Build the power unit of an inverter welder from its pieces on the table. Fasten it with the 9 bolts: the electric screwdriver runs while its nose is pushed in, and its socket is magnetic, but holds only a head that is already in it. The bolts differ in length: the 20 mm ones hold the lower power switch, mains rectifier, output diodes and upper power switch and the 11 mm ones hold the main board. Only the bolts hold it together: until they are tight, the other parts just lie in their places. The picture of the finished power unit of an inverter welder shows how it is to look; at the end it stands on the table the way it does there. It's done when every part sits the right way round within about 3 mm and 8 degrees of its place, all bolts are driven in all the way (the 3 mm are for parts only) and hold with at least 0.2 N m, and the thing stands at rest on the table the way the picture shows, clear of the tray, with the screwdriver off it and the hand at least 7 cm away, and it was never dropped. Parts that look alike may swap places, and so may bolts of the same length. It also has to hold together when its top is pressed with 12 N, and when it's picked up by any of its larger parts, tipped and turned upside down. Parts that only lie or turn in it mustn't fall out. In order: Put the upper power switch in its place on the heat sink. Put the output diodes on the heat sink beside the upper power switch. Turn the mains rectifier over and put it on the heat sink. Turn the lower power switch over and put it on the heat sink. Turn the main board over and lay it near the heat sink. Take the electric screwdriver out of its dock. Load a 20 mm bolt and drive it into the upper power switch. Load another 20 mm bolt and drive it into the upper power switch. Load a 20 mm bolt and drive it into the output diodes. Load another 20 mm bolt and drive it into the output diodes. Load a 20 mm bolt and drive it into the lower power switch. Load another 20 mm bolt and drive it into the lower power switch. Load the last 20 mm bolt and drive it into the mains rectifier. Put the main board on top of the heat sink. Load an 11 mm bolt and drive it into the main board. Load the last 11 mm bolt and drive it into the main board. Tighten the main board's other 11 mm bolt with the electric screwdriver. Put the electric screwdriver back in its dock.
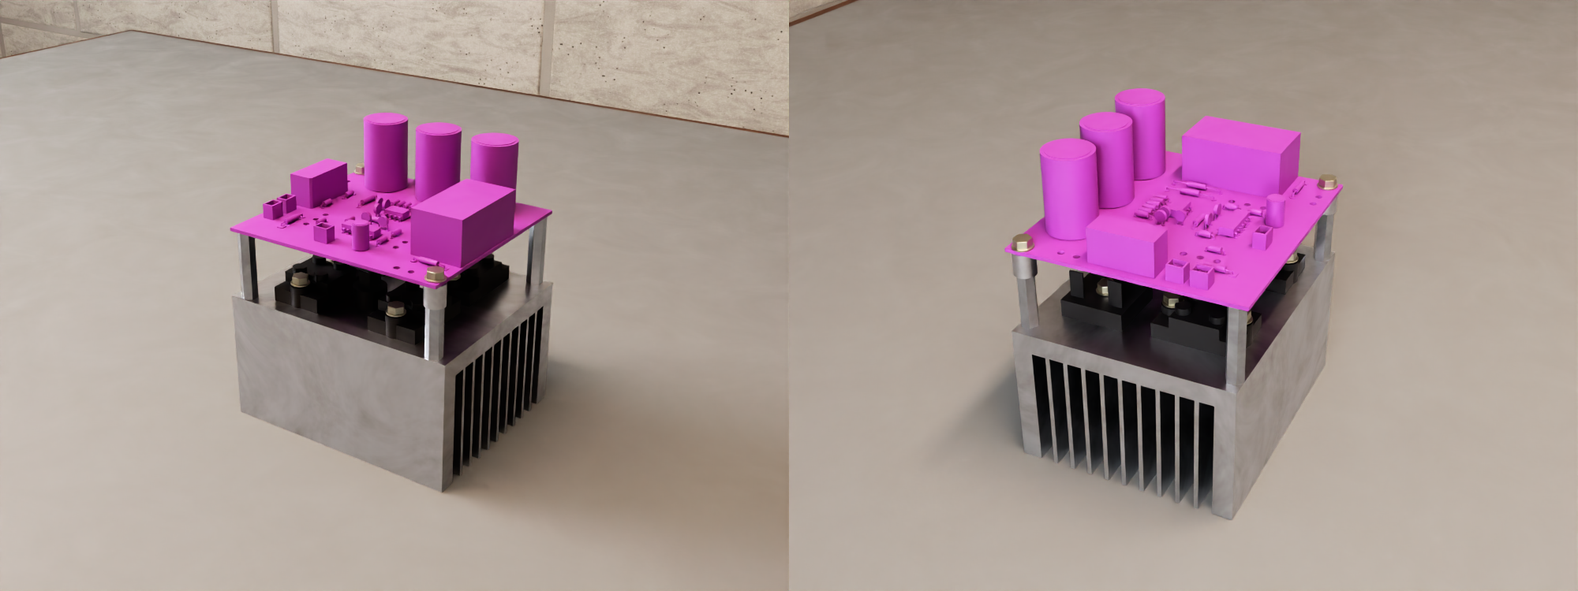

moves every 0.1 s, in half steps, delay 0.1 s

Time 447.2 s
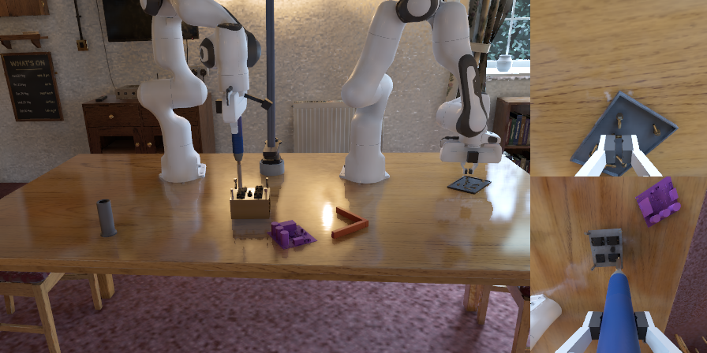C520 R475579566500600501488501401032e420484663 L679641626500600499597500477007e624494626

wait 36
R500500500 L500508500
R498504498 L500520498
R498508498 L500526498e524518483
R500508500 L500522498
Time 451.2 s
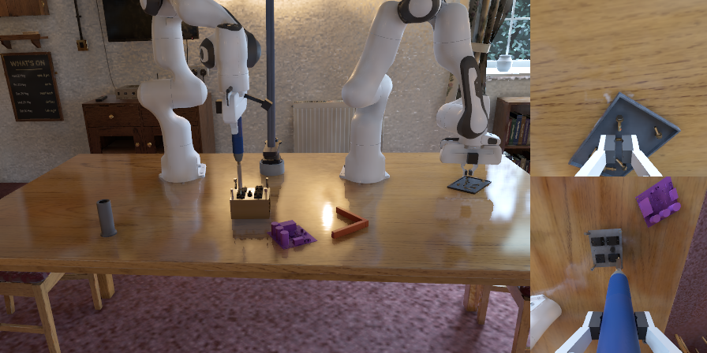C520 R475579566500600501488501401032e420484663 L679644626500600499597500477007e628496624

R500504500 L500516498
R500500500 L500510500
L502506502
L500506502
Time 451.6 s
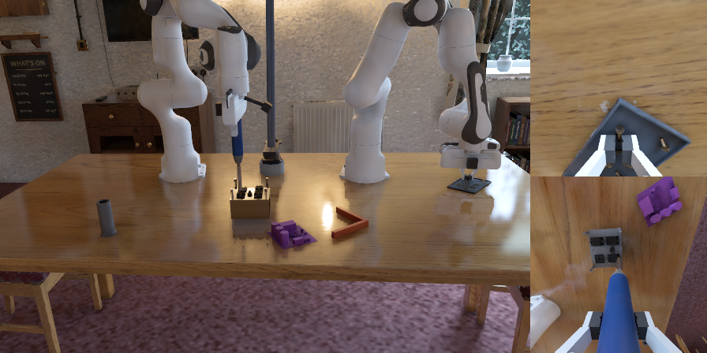C520 R475581566500600501488501401032e420484662 L679647626500600499597500477007e630498623

L500506500
L500506502
hold
hold
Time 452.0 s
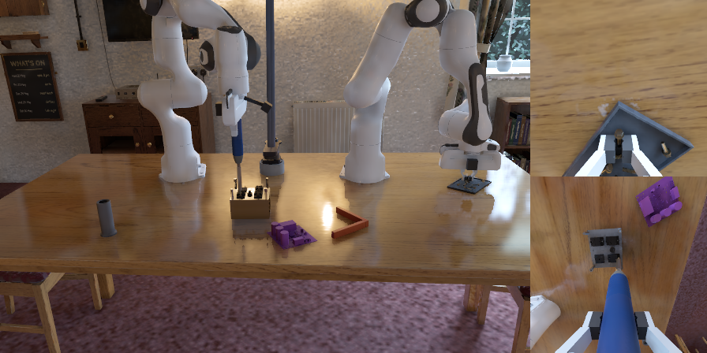C520 R475581566500600501488501401032e420484662 L679647626500600499597500477007e631499623

L500502502500500500493
hold
hold
hold
hold
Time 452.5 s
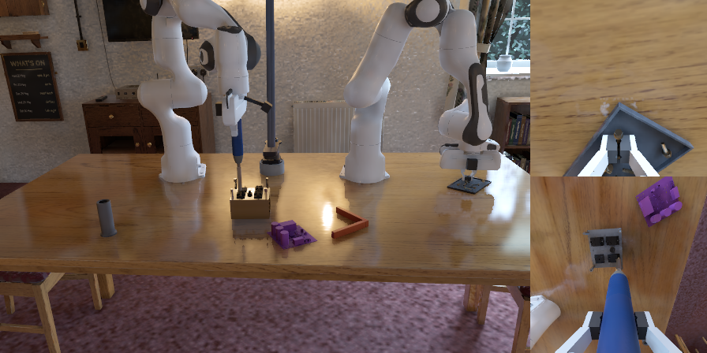C520 R475580566500600501488501401032e420484662 L679647626500600500597500477003e631499623

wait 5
L500494500
L500480500
L500470500
L500472500
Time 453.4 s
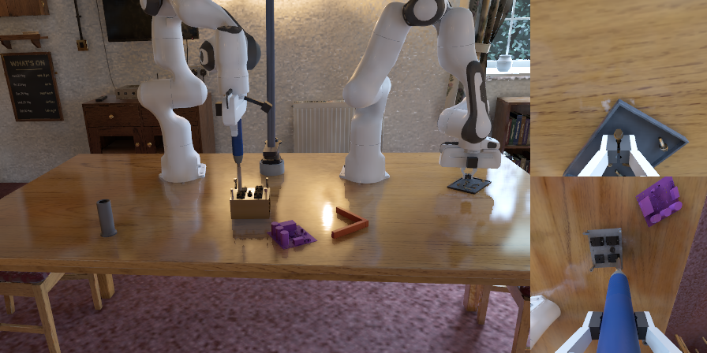C520 R475580566500600501488501401032e420484662 L679644626500600499597500477003e627496624

L500482500
hold
L500498500
hold
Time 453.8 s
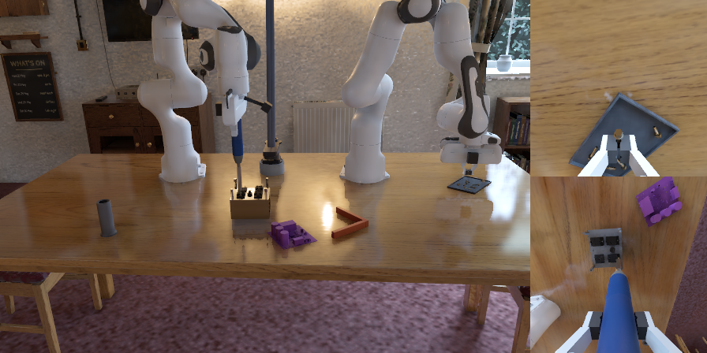C520 R475581566500600501488501401032e420484662 L679642626500600499597500477003e625495625

hold
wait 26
R500500500
R500506500
R500510500
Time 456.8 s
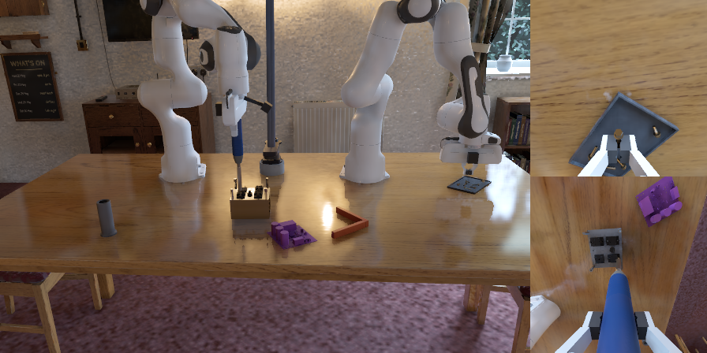C520 R475581566500600501488501401032e420484662 L679642626500600499597500477003e625495625

R500510500
R500506500
R500504500
R500504500
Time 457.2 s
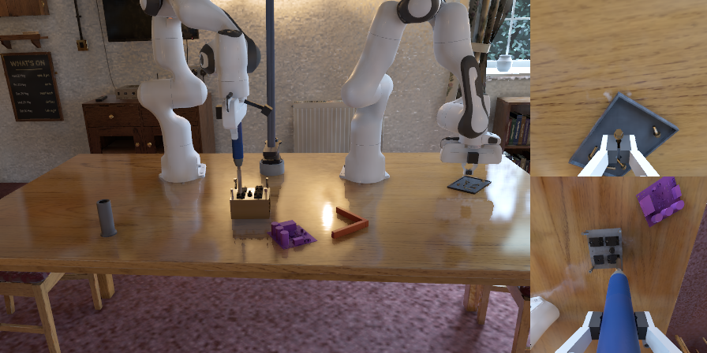C520 R475583566500600501488501401032e420484661 L679642626500600499597500477003e625495625

hold
hold
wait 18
L498500496
R500504500 L491496487502498502500
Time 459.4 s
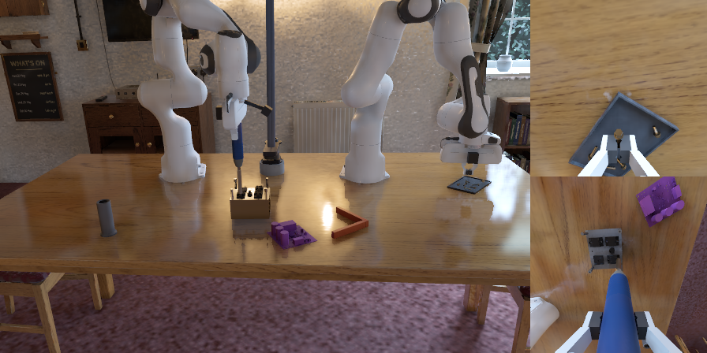C520 R475583566500600501488501401032e420484661 L679642626500600499597500477003e625494625

R500506500 L483490472504496504500
R500510500 L473484448509492507500
R500510500 L461482428513490511500
R500510500 L453480412515488513500
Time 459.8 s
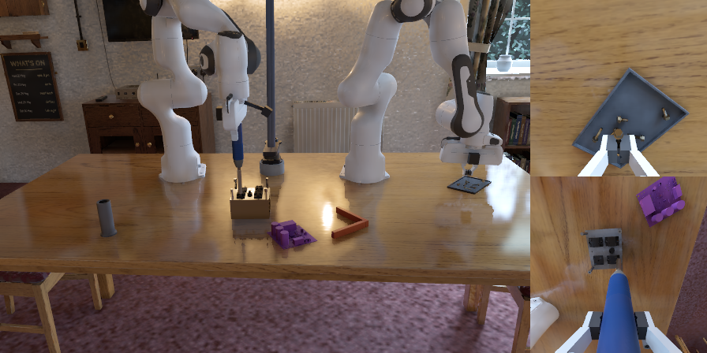C520 R475584566500600501488501401032e420484661 L673639616495600505598506482003e617492621

L449480409515488513500
R500510500 L448482405517488512500
L446484405517488512500
L446486405517488512500
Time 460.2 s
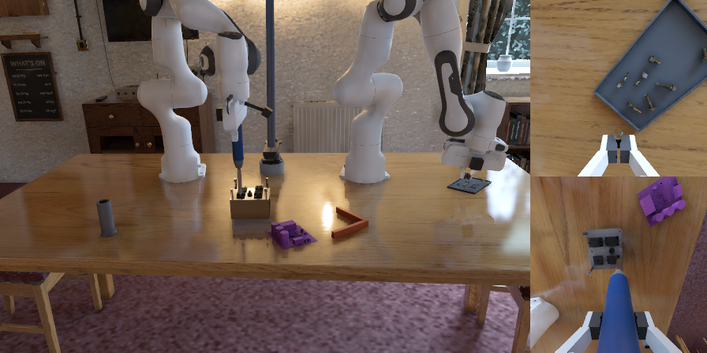C520 R475584566500600501488501401032e421484660 L661635593484597518598518495003e608491617

L449486407515486513500
L448486405517486512500
R500510502 L448486405517486512500
L446486403517488510500
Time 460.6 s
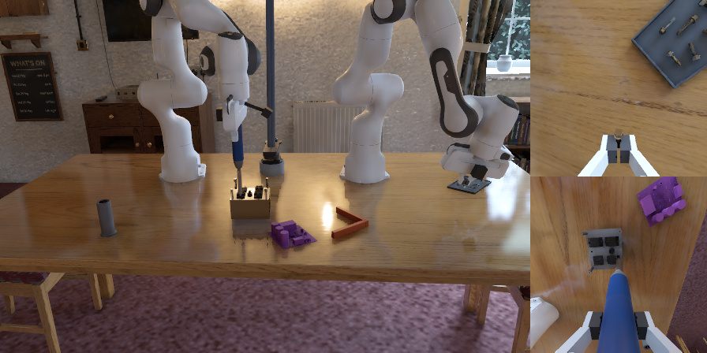C520 R475585566500600501488501401032e421484660 L651632576475593527597524506003e604494610

L447486407517488510500e477524450
L443484411519488512500
L435484416521486512500
R500510500 L426482423523486512500
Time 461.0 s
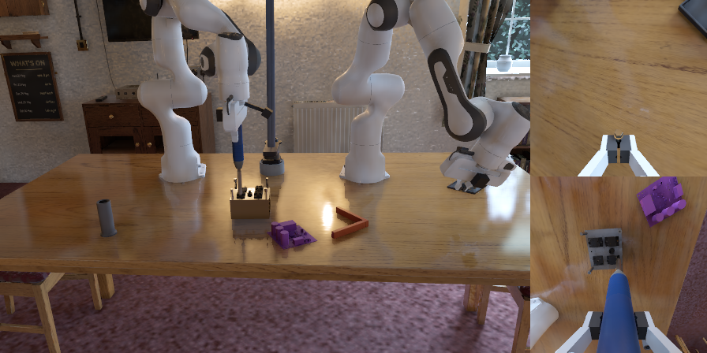C520 R475585566500600501488501401032e421484660 L639629557465586537594529520003e599499600

L415482432525486512500
L406482447525486512500
L400482462527486511500
L395480478527486511500
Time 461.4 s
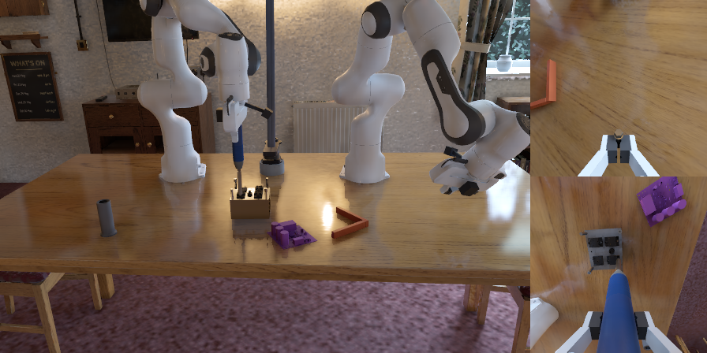C520 R475585566500600501488501401032e421484660 L619625546455575549589530535003e595503594

L393480495525488510500
R500510502 L394480508525488510500
L394482521525490510500
L394482529523490508500
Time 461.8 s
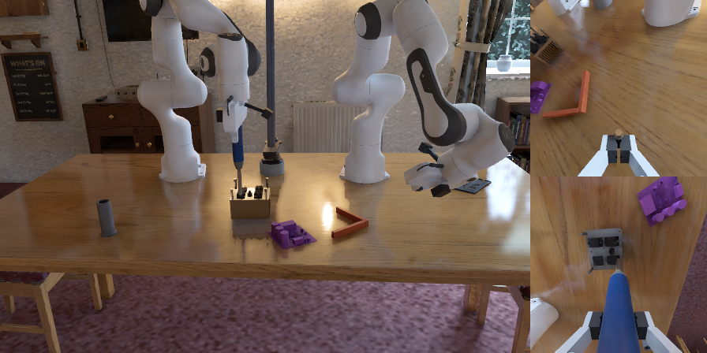C520 R475585566500600501488501401032e421484660 L597620547447562558584527548003e591503594

R500510500 L395482533523492508500
L397482536523492508500
L397482536523492508500
R498510502 L399482534523492506500
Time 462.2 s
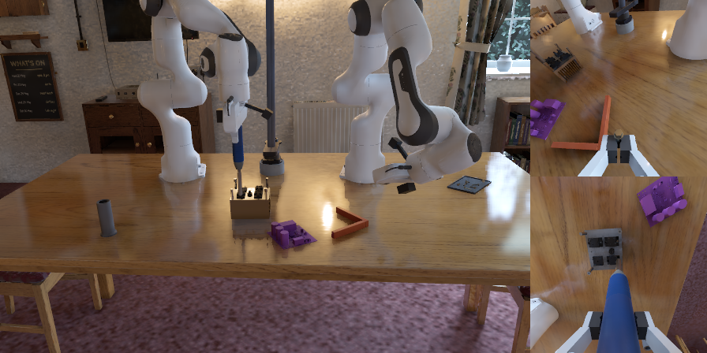C520 R475585566500600501488501401032e421484660 L575616554441549564579522557003e586501596

L399486534525494506500
L399488534525494506500
R500510500 L397492534523494506500e470504501
L397496532523494506500
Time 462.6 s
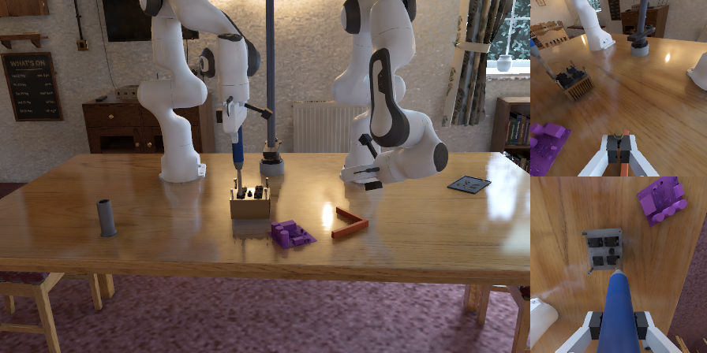C520 R475586566500600501488501401032e421484660 L553614561437535569577514563003e581501597

L397500534525494506500
L401506534525494506500
L405512534523496506500
L420514526519496504500
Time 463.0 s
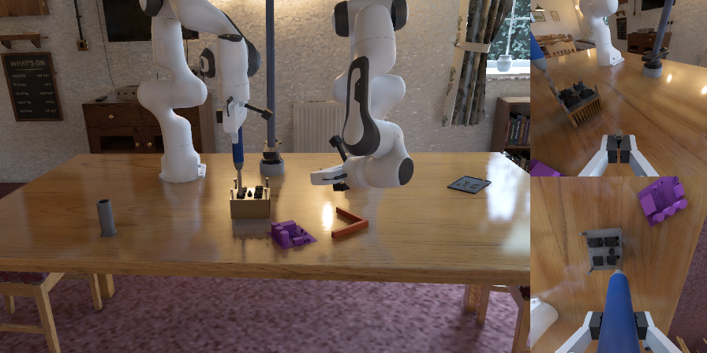C520 R475586566500600501488501401032e421484659 L532614568434520573575504566003e575504594

L438514522514496503500
L459510514510496501500
L473508509506498501500
L488504503
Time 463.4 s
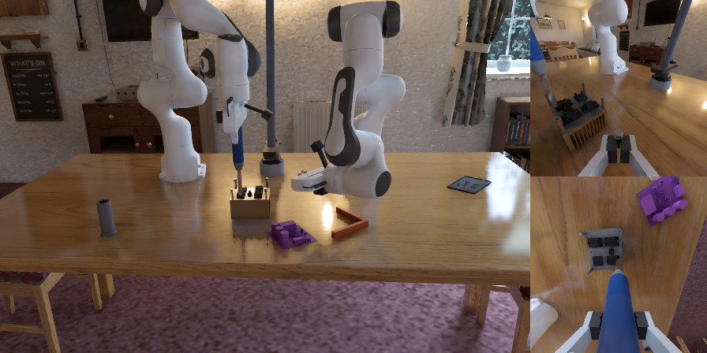C520 R475586566500600501489501401032e421484659 L522617572433513573574500568003e571507592

hold
L500500498500498500500
hold
hold
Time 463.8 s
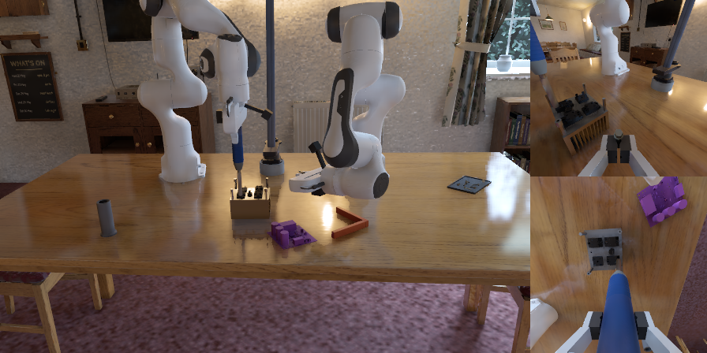C520 R475586566500600501488501401032e421484659 L521617572432513573573500568003e571507592

hold
hold
hold
hold
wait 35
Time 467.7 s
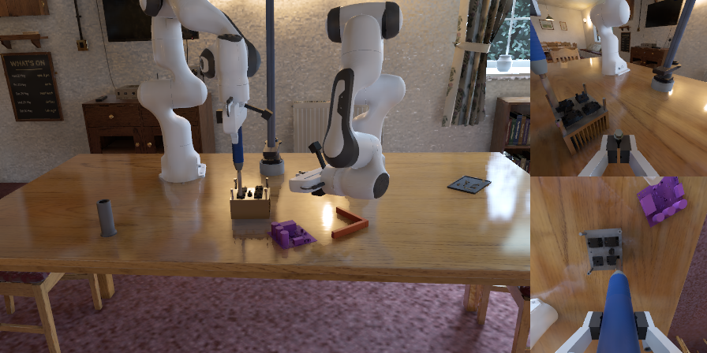C520 R475586566500600501488501401032e421484659 L521617572432513573573500568003e571507592

hold
hold
R500500502
R500490502
R500476500
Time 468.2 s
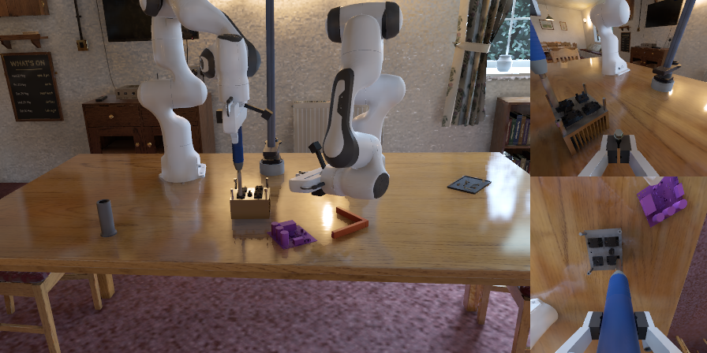C520 R475585566500600501488501401032e421484660 L521617572432513573573500568003e571507592

R500462500
R512442499
R534432501
R563440506
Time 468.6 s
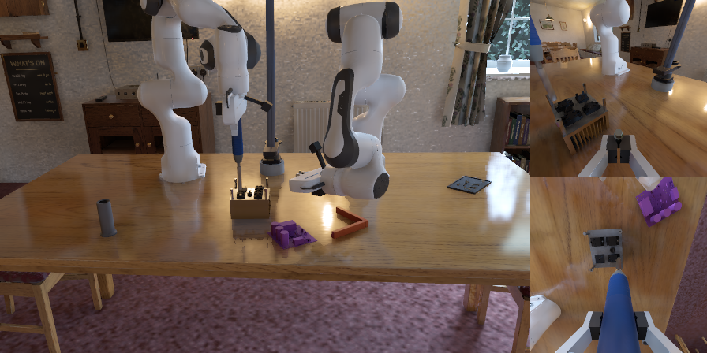C520 R476577566500600501488501401032e420484664 L521617572432513573573500568003e571507592

R587458509
R599478510
R603480510
R601480510
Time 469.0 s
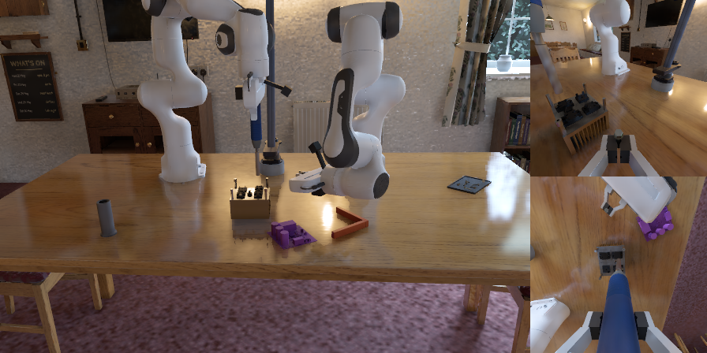C520 R495569568500600501487501401032e423485657 L521617572432513573573500568003e571507592

R599480510
R589482509
R575484507
R555490505
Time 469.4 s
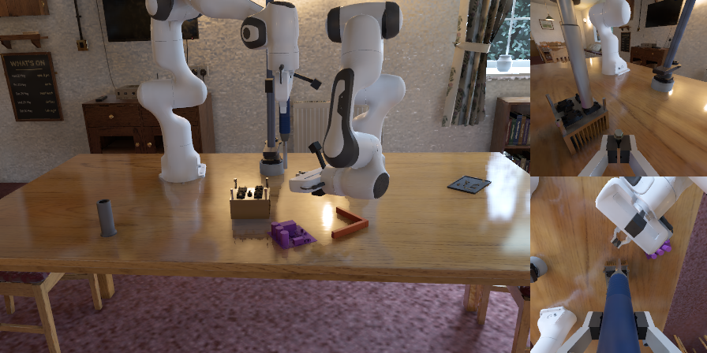C520 R514565570500600501487501401032e428488648 L521617572432513573573500568003e571507592

R536494502
R520496502
R508496501
hold
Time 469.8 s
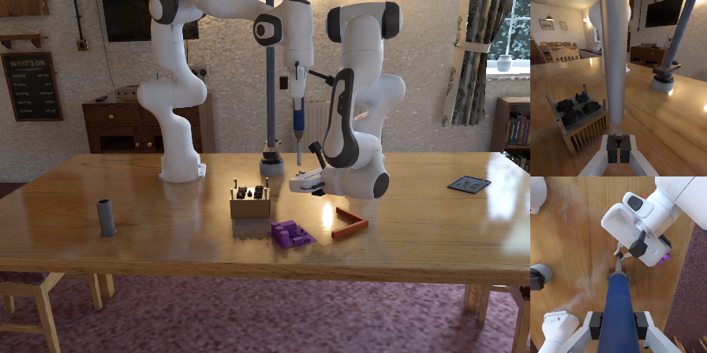C520 R521564571500600501488501401032e430489645 L521617572432513573573500568003e571507592

hold
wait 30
R500502500
R500512500
R500520500
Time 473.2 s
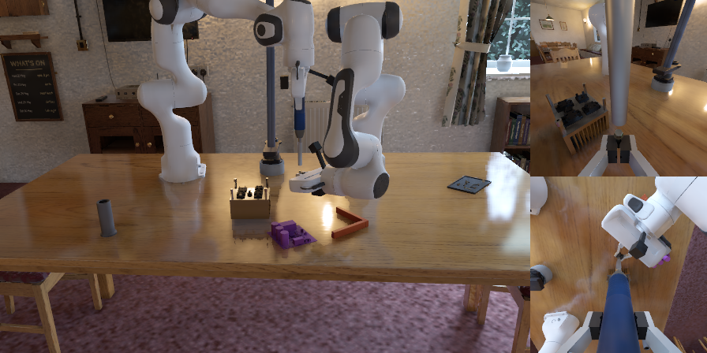C520 R521564571500600501488501401032e430489645 L521617572432513573573500568003e571507592

R500520500
R500516500
R500512500
R500510500
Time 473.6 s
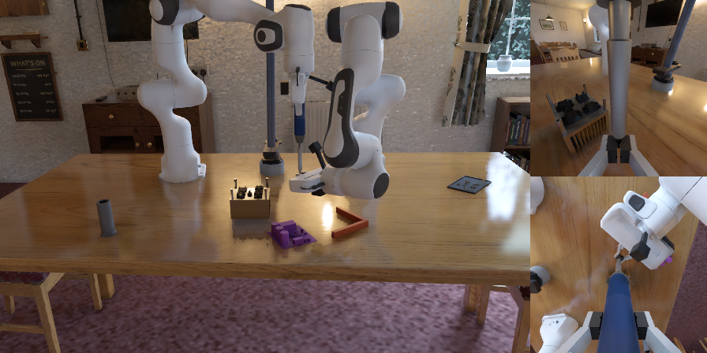C520 R521569571500600501488501401032e430490644 L521617572432513572573499568003e571507592

R500514500
R498514500 L500496500
hold
hold
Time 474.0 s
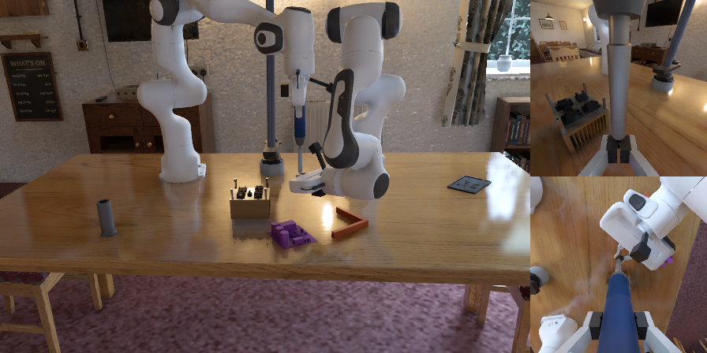C520 R521570571500600501488501401032e430490643 L521617572433514573573499568003e571507592

hold
R500502500
R500498500
R500496500
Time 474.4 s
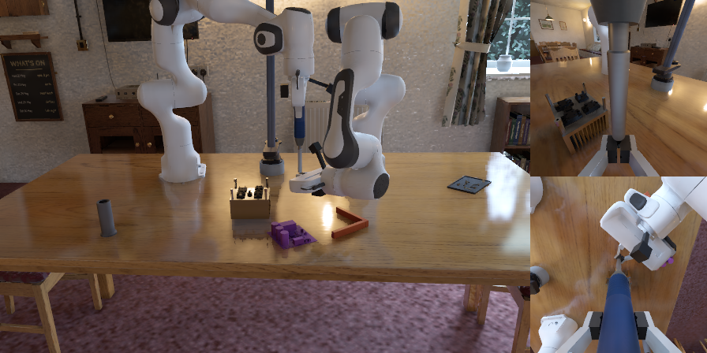C520 R521570571500600501488501401032e430490643 L521617572432513573573500568002e571507592

hold
hold
hold
hold
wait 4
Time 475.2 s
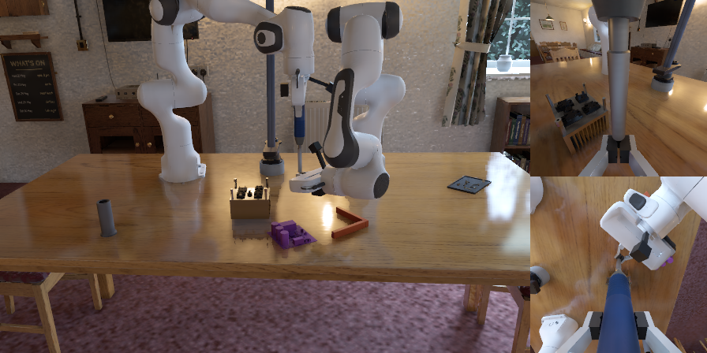C520 R521569571500600501488501401032e430490644 L521617572432513572573500568002e571507592

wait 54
L500500500500500500514
L500500500500500500511
hold
hold
hold
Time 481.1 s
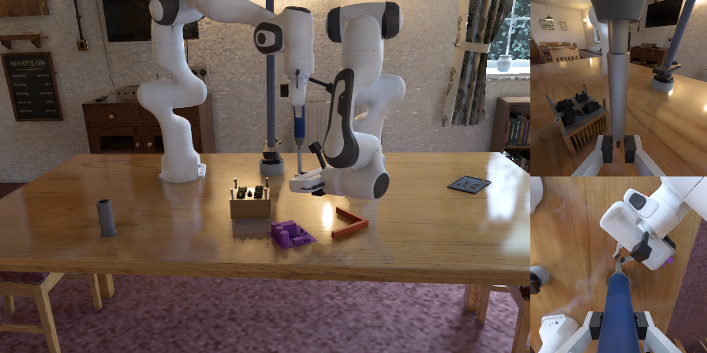C520 R521570571500600501488501401032e430490643 L521617572432513573573500568013e571507592

hold
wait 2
L502500500
L511498491
R500496500 L524498480500500498500
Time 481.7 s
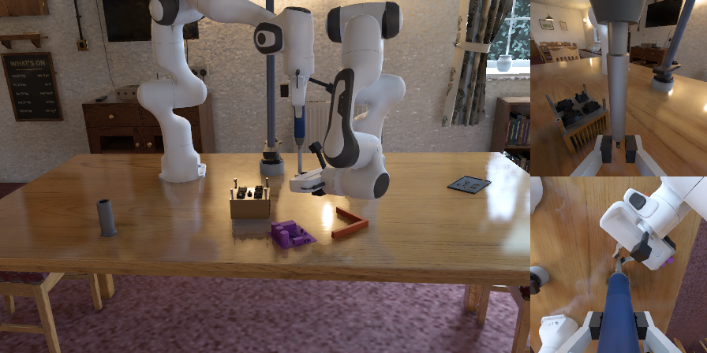C520 R521570571500600501488501401032e430490643 L523617571432513573573499568013e571507592

R490490501 L549500471501498490500
R476482500 L573504469500496480495
R448482501 L594508471501496472500
R420492506 L600510474501496466500e517488510
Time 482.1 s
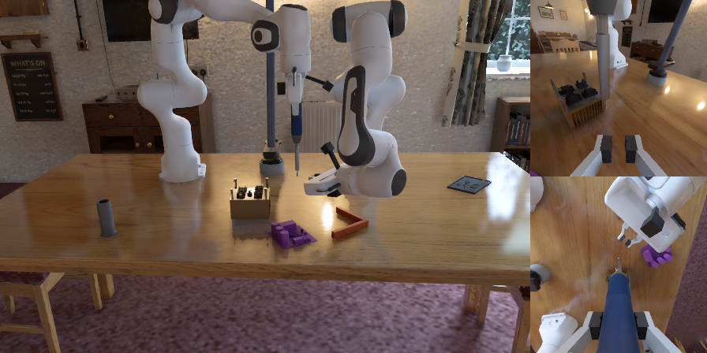C520 R516567571500600501488501401032e428488648 L536617565433521571571490570007e575506592

R400498508 L604512474500494464500
R394498509 L604510474500492464500
R392496507 L606510475501490466500
R392498507 L606510473499490466500
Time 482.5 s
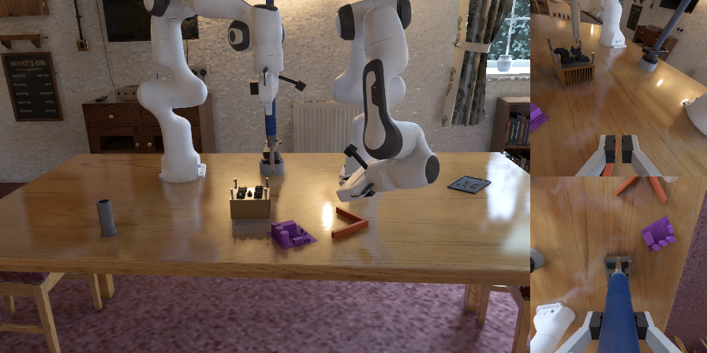C520 R494567572501600501488501401032e422484663 L558620560436538567561472574007e580504594

R398506506 L606512473499490466500
R410516505 L604514474499488466500
R442534504 L606514475499488466500
R474548501 L606512475499486466500
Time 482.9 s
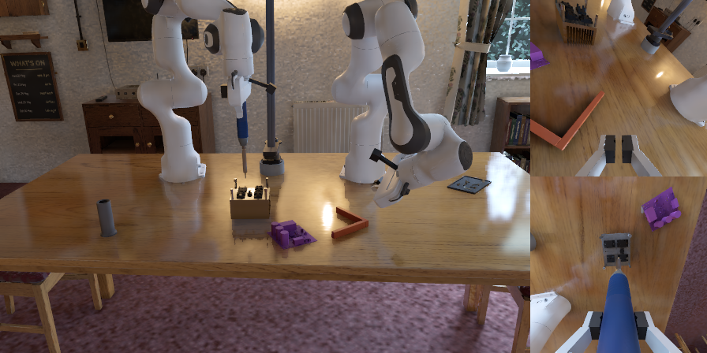C520 R476571573501600501488501401032e419484673 L581622554442553562546459579007e584503594

R494546501 L604512478497484466500e508500497
R500530500 L603512480497484466500
R502512502 L599512488497484466500
L598514494497482468500
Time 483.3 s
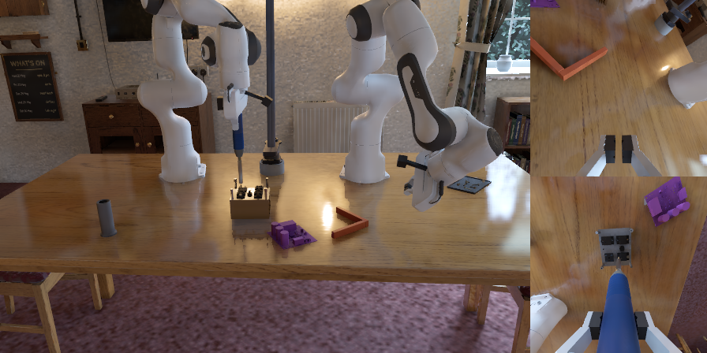C520 R475578574500600501488501401032e419484670 L605625550450569553522451584007e586503593

L593514505495482468500
L590514513495480468500
L585514524493480471500
L582514534493478471500
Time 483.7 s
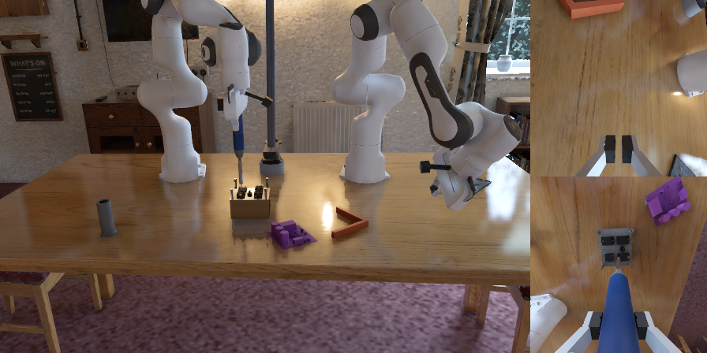C520 R475578574500600501488501401032e419484670 L622627553458579545501451587007e589502595

L575512545493478471500
L570512555493478471500
L563514568491478473500
L558514579489476473500
